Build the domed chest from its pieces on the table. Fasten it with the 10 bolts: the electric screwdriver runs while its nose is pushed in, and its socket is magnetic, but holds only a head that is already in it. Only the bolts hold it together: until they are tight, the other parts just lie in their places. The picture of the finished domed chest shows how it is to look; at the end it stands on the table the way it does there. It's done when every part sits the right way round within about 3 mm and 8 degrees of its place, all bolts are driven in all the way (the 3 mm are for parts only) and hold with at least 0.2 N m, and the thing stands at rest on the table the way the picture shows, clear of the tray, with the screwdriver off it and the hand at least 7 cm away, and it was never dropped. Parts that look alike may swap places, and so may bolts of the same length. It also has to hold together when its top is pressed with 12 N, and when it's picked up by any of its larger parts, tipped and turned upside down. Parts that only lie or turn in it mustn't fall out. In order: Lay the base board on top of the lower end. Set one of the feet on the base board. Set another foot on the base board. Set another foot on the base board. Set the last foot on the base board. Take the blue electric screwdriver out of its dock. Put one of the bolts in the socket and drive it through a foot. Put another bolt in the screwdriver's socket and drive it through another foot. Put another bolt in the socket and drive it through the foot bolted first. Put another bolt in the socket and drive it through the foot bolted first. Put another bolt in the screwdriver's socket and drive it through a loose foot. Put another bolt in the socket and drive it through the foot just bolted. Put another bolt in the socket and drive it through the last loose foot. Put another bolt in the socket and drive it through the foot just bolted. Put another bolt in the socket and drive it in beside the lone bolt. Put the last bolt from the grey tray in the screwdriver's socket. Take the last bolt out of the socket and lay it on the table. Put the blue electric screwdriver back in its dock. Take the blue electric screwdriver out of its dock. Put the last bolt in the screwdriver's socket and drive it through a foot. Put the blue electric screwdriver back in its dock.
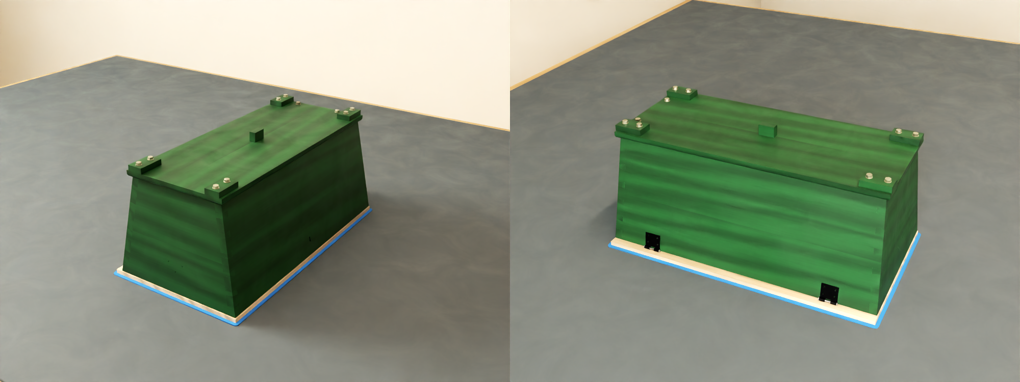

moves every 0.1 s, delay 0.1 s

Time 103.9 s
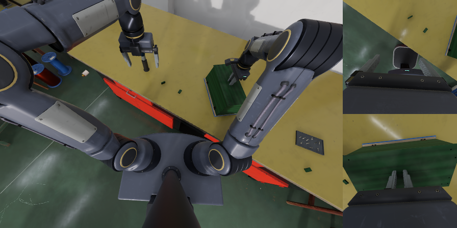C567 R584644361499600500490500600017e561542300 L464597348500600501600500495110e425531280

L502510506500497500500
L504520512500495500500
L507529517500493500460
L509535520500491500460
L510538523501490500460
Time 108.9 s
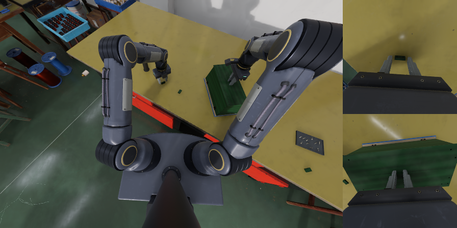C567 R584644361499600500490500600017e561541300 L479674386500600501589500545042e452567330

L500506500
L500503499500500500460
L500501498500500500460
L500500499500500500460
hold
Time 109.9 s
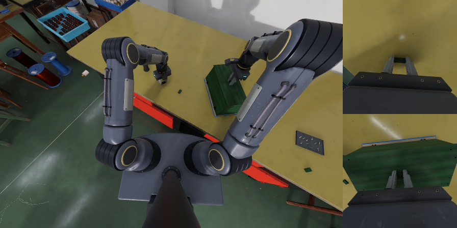C567 R584644361499600500490500600017e561541300 L480677386500600501589500545031e453568331

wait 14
R500501499500500500515
hold
hold
hold
hold
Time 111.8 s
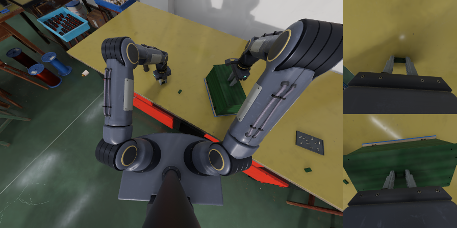C567 R584644360499600500490500600032e561541300 L479677386500600501589500546031e453568331

R498496499 L500495499
R497489499500499500496 L500488499500500499500
R491478498500496500500 L501477496500497495500
R483469497501492500500 L502466492499494491500
R472466495501487499506 L506459485497489484500
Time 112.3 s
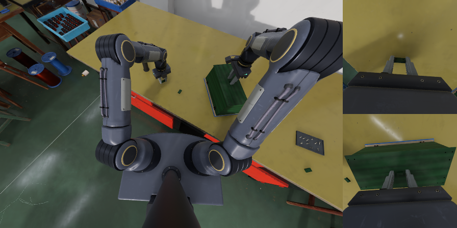C567 R582637360499600500486500599028e560540297 L480670385505600501588496548031e451565329

R462469494500482499500 L511457478495484476500
R455475493499478500500 L513458474492481470500
R452477492499476500500 L515458473489479466500
R452479492500477500500 L516459471486480464500
R452480492500477500500 L515459470483481464500e446505483
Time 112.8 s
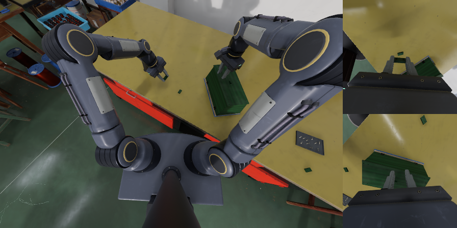C567 R560623357500600500451500587028e557533286 L487648373553585497557467575031e428553318

R451481492500477500500 L514458469480483464500
R452481492500477500500 L512457468479486465500
R453480492500477501500 L512457469478489465500
R451479491500476501500 L513456471476491465500
R452479492500476500500 L515461475478494469500
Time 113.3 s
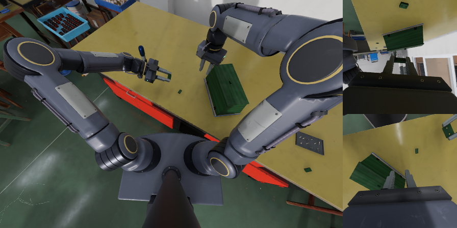C567 R533612353500600500418500557028e553531281 L494625356594534495513479597031e404557309

R452479492500477500500 L518468479483497475500
R453482492500477500500 L517480486489498484500
R454486491500477500500 L512491492494499492500
R461495491500481500500 L507496496
R470505493499485500500
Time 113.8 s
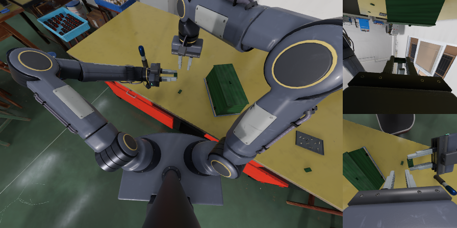C567 R507603349501600500401500517028e546531282 L502614348600501495505500600031e397564310

R482510496500491501500
R493510499500497501500 L501500499
R499507498
R500503499
hold
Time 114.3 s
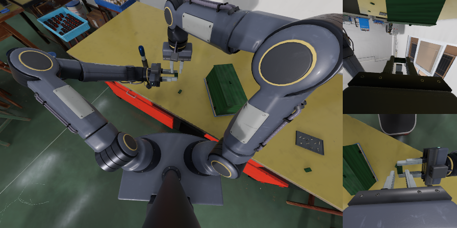C567 R500607348500600500400500506028e542532284 L502614348600501495505500600031e397565310

hold
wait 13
R501501499
R501503498500499500500
R501506498
R501509498
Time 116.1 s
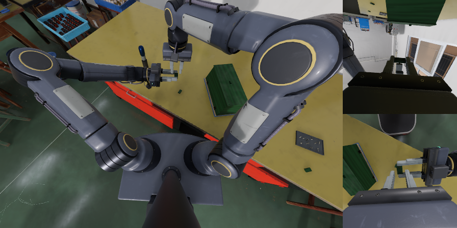C567 R500608348500600500400500505028e542532284 L502614348600501495505500600031e397565310

R501510499499500500500
R501509499
R500507499
R500504498500500500472
R500502498
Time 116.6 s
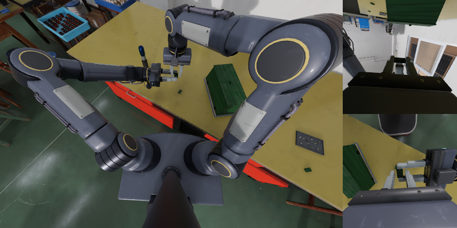C567 R501613348500600499400500505028e542532286 L502614348600501495505500600031e397565310

R501501499
hold
R501499499
hold
hold
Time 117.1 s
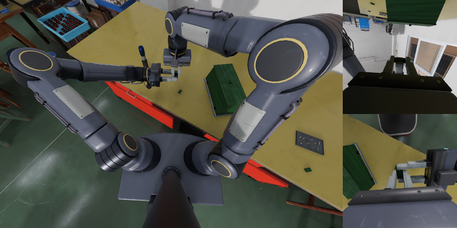C567 R501614348500600498400500505017e542532286 L502614348600501495505500600031e397565310

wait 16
L501500499500500500514
L501500499500500500512
hold
hold
hold
R502496500 L496500500501500501500
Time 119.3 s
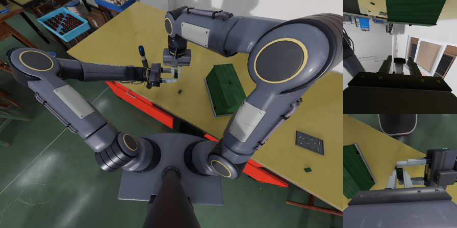C567 R500614348500600499400500505017e542532286 L502614348600501495505500600045e397565311

R505491501 L490502501501500502500
R512488506 L486511504503500509500
R522488511500499500500 L487522507507501518500
R533494517500498500500 L495534511510503529500
R539503521500498500500e509503507 L506544513512504537500
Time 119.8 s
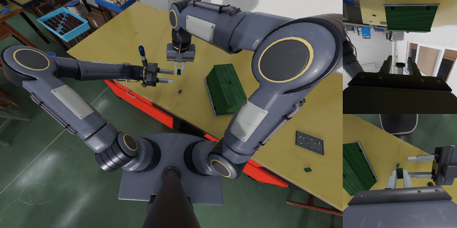C567 R506609351500600499400500504017e544532286 L497619350599515495506495600043e399560308

R543508524501498500500 L513548515514506541500
R542509524501498500500 L515546516513507541500
R541509523 L516543516512508540500e570486515
R542510523500498500500 L516543517511510541500
R541510522 L513542517508510539500
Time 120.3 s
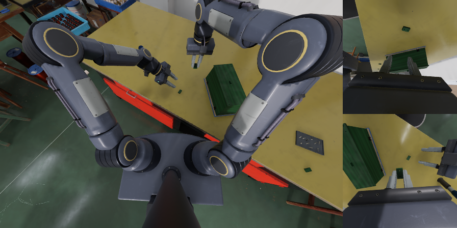C567 R528613364500600499400500501017e550535292 L502644359563578496527483595043e427549314

R542510523501498500500 L512543515507510538500
R542511524501498500500 L509544512505509533500
R541511524501498499500 L507540508503507524500
R540511524501498499500 L503533504502504514500
R541511524501498500500 L501522501501502506500
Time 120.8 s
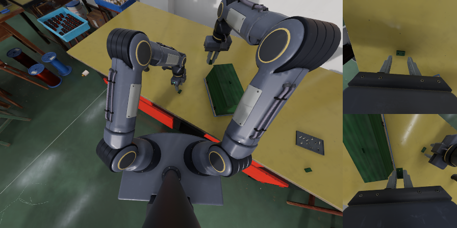C567 R550619377500600499400500497017e555542301 L508666367506600500550497586043e469557319

R541511523500498500500 L500511499
R540511524500498499500 L499504499
R541511524501498499500 L499501499500500500500
R542511524501498500500
R542513523501498500500
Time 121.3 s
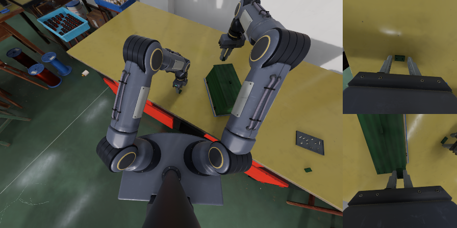C567 R573626391500600499400500493017e563555314 L509673368500600501552499585043e474561320

R538517521
R530520517501499499500
R521522512
R512520507500499500500
R505514502500499500500
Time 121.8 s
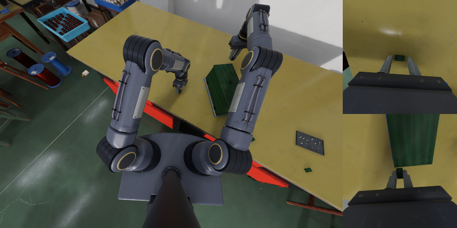C567 R592636401500600500400500490017e570575325 L509673368500600501552499585043e474561320

R501507499
hold
R498499499
hold
hold
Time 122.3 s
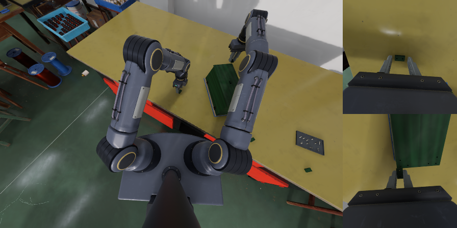C567 R593640402500600500401500489017e571579327 L509672368500600501552499585043e474561320

R499499498
hold
hold
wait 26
R499499496 L500500499
R499500494 L500501498
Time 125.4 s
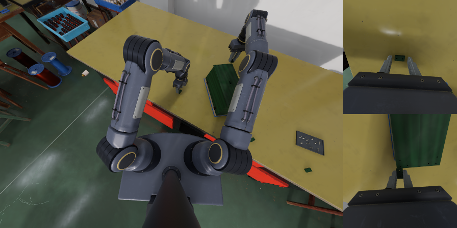C567 R593640402500600500401500489017e571579327 L509673368500600501552499585043e474561320

R498502490 L501503497
R498504486 L502505497500501500500
R499503486 L501507498
R499502490500499500500 L500507498
R498502495 L500506499
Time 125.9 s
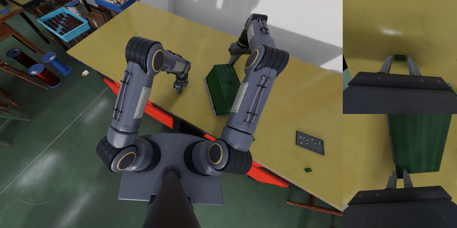C567 R593642397500600500401500489017e571571323 L510675367500600501553499585043e475563321

R498502498 L499504499
R499502499 L499502499
R499502499 L499500499
hold
R499503499 L499499500500500500460
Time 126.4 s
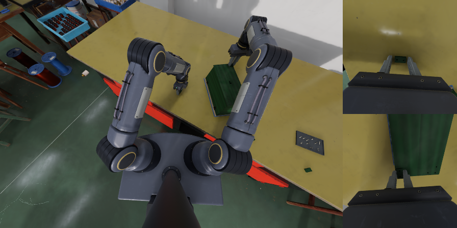C567 R593643396500600500401500488017e572570322 L510677367500600501553499585043e476564321

L499499500500500500460
L500499499500500500460
hold
L499500499500500500461
hold
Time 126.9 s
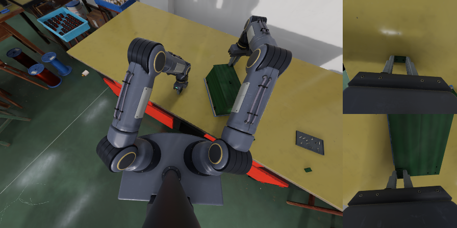C567 R593643396500600500401500488017e572570322 L510677367500600501553499585031e476564321

hold
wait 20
R499502498
R499501498
R499499498
R499499497
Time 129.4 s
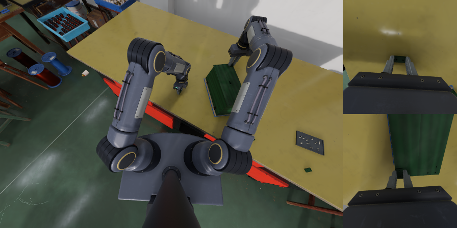C567 R593643396500600500401500488017e572570322 L510677367500600501553499585031e476564321

hold
hold
R499501499
hold
R500502499
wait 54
R500502499500500500515
R500502499500500500510
hold
hold
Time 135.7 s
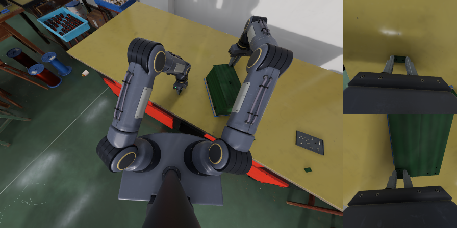C567 R593643396500600500401500488017e572569322 L510677367500600501553499585031e476564322

hold
hold
R499498499 L500498499
R498491498 L499491499
R494483496501501502500 L498481498500499497500
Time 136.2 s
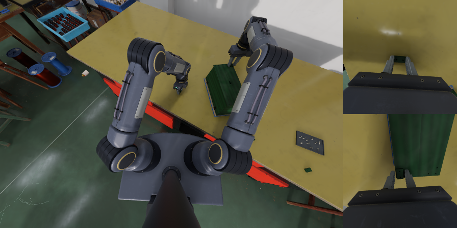C567 R593644396500600499401500488027e572570322 L510677367500600501553499585031e476564321

R485475491501501507504 L497469496500498492500
R474473486500501513500 L495459493499495485500
R463476479500502519500 L493453489496492475500
R456482474501503523500 L491453486494490467500e414481496
R452486472501503526497 L490453484493489462500
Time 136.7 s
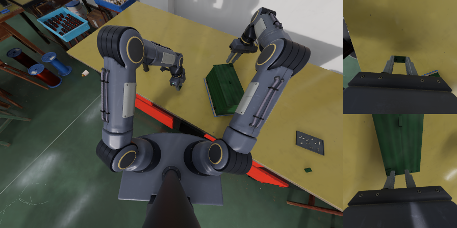C567 R583632390482598500402482491031e574561315 L508660364523597499545490589031e457551317

R451489471500502527500 L488452483491489459500e415499489
R452489471500502527500 L487452483489490459500
R454488471500502527500 L487452483488492459500e432518489
R454487470499502527500 L486450483487493458500
R454485470499502527500 L489450484486495459500
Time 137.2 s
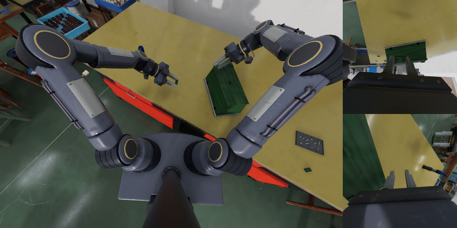C567 R557626375438578503422438494028e582551301 L501635355582557495516485598031e414552311

R453485470499502528500e509496487 L494456486488497464500
R453486469499502528500 L500465488491498471500
R454487470499501527500 L504479492494499483500
R455488471499501527500 L506489496497500492500
R455487473499501526500 L505495498
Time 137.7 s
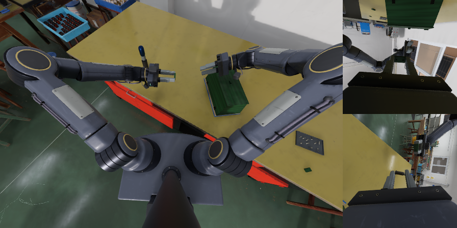C567 R532619359408538505462408498028e588549294 L500615348600504495505499600031e397563309

R457487476499500523500
R460490482499500517500
R465493488499500512500
R476496493
R486498496500500502500
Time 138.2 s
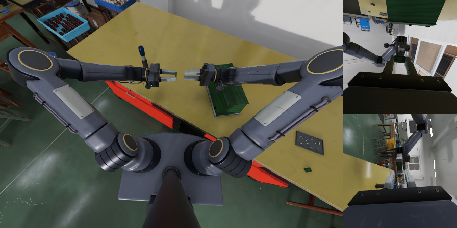C567 R509613349400502505498400500028e591554297 L501614348600501495505499600031e397564310

R494499499
hold
hold
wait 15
R499500498
R497501498
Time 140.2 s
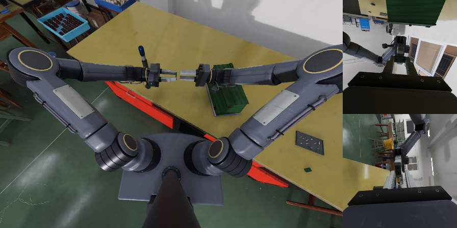C567 R505613348400500505500400500028e590555299 L501614348600501495505499600031e397564310

R494502498500501500500
R492502499
R491502499
R491501499
R494500499
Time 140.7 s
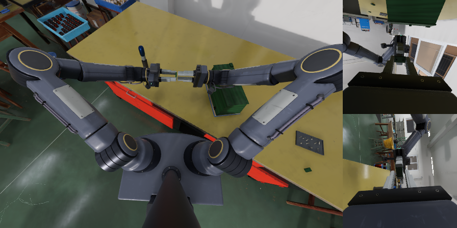C567 R502614348400500506500400500028e590556300 L501614348600501495505499600031e397564310

R497499499500500501472
R498499499
hold
hold
hold
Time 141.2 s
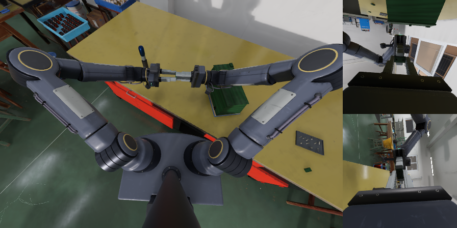C567 R500614348400499506501400500017e589556301 L501614348600501495505499600031e397564310

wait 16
L500500499500500500515
L500500499500500500512
hold
L500499499
R501499499 L499499499
R507500500500501499500 L494499499
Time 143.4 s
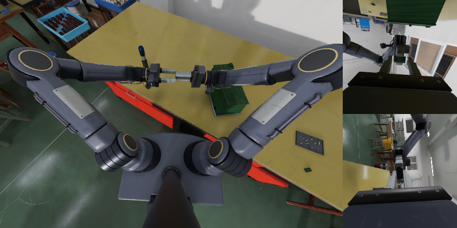C567 R500614348400499506501400500017e589556301 L501614348600501495505500600043e397564310

R515501503501501496500 L486499500
R524504509501500491500 L474499500
R532507516501499486500 L464499501
R537510522501499479500 L459499501
R539512527501499473500 L458499501
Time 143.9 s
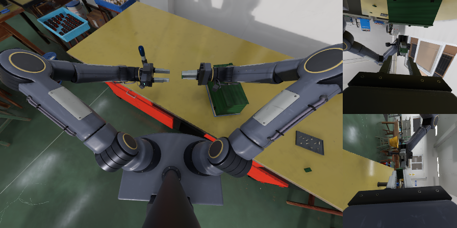C567 R510616352401512506488401499017e589553297 L490614349600501495505500600043e394562305

R539512531501499471500 L464499500
R539512534501499469500 L471499500
R540512536501499468500 L481499500
R540512536501498468500 L488500500
R540512534501498469500
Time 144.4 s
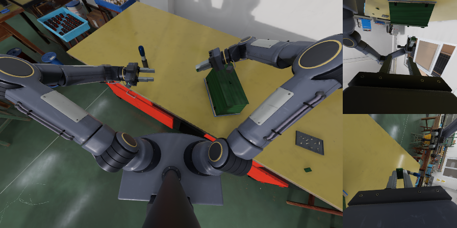C567 R532623370422562505438422497017e581548298 L472614349600501495505500600043e390560299

R540513535501497468500 L499499499
R541513535500497468500
R541513534499497469500
R540515532499497471500
R536517529499497474500
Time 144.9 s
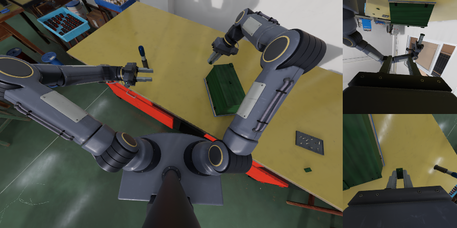C567 R555629389469595502405469493017e568554312 L471614349600501495505500600043e390560299

R526520521500497480500
R516522513500498487500
R508517505500499494500
R503510500
R500505498
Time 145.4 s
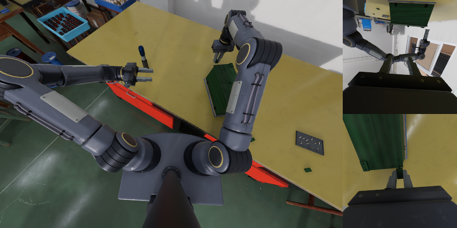C567 R568639399500600500401500490017e560565322 L471614349600501495505500600043e390560298

R500502499500500500500
R500500499
hold
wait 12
R500500498
R501500496
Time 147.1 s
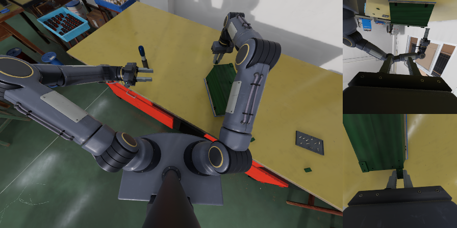C567 R568640399500600500401500489017e560565323 L471614349600501495505500600043e390560298

R501501492
R501502488
R502502488
R502502489
R501503492
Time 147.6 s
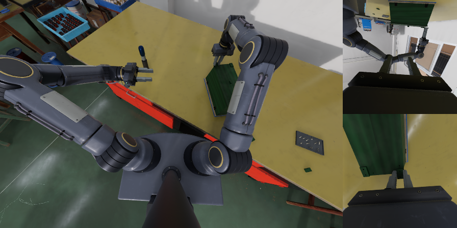C567 R568642395500600500401500489017e561561320 L471614349600501495505500600043e390560299

R500503495
R500503498
R501502499
R501502499
hold
